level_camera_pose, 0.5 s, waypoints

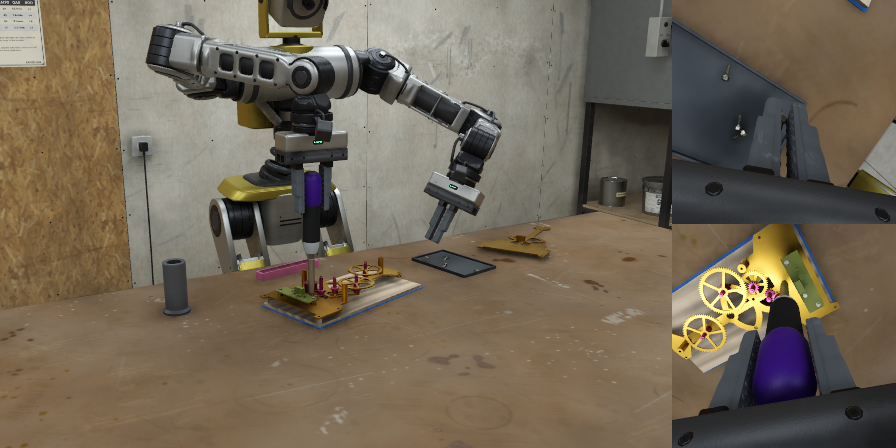R -42 262 1130, -1 100 0, -88 -1 -47, 34. L 201 392 1392, -44 88 -19, -80 -29 53, 6. Base. Camera 450, 0 25 97, 100 1 0
R490565532499600500412499453034 L550598598456588481420471553006 B500500500

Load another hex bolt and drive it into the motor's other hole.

R490567532500600500412500453000 L542590589417545468457483588006
